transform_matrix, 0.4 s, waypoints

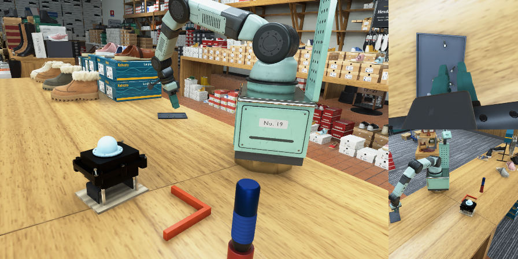R 412 -406 66, -27 -19 -95, -57 82 0, 15. Camera 81 870 389, 17 -93 -32, -98 -19 4
matrix: -0.778 -0.569 -0.268 0.412 -0.537 0.823 -0.187 -0.406 0.326 -0.002 -0.945 0.066; gripper: 0.015

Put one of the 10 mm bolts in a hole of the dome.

matrix: -0.757 -0.576 -0.308 0.396 -0.534 0.817 -0.215 -0.430 0.376 0.002 -0.927 0.057
